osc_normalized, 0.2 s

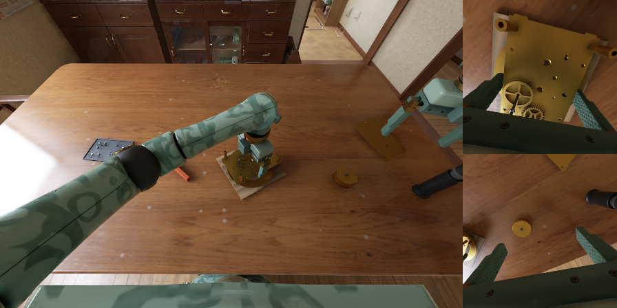R 437 -423 221, 0 0 -100, -28 -96 0, 110. L 484 -65 44, 0 1 -100, -87 -49 0, 107. Base. Head 0 55. Camera 168 -1 532, 57 0 -82, 0 -100 0

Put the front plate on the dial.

[0.000, 0.000, 0.000, 0.000, 0.000, 0.000, -1.00, -0.009, -0.009, -0.045, 0.000, 0.000, 0.000, -0.76, 0.000, 0.000, 0.000, 0.000, 0.000]
